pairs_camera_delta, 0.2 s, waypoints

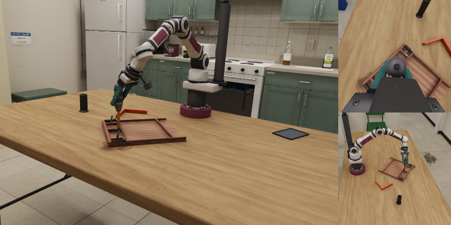R -214 -45 1143, -50 71 49, 53 -20 83, 35. Camera 406, 5 -96 -26

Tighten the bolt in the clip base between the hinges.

position x=+0 y=+4 z=+1 rotation rx=-0.4 ry=+0.1 rz=-0.1 grip=-10
